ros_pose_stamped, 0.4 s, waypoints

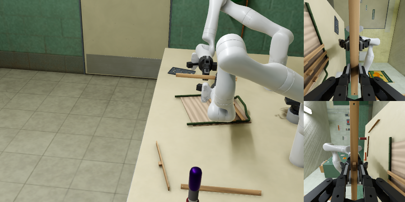R 450 -30 189, -1 100 0, 0 0 -100, 26. L 400 25 190, 0 -100 -1, 0 -1 100, 18. Camera 543 1535 884, 9 -87 -48, -99 -12 3
right_pose: {position: {x: 0.4496, y: -0.0298, z: 0.1890}, orientation: {x: -0.705, y: -0.002, z: 0.002, w: 0.709}}
right_gripper: {position: 0.0260}
left_pose: {position: {x: 0.3996, y: 0.0251, z: 0.1900}, orientation: {x: 0.712, y: 0.001, z: 0.001, w: 0.702}}
left_gripper: {position: 0.0176}

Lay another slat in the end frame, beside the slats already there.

right_pose: {position: {x: 0.4497, y: -0.0221, z: 0.1889}, orientation: {x: -0.708, y: 0.001, z: 0.000, w: 0.706}}
left_pose: {position: {x: 0.3998, y: 0.0259, z: 0.1906}, orientation: {x: 0.712, y: 0.001, z: 0.001, w: 0.702}}
left_gripper: {position: 0.0000}
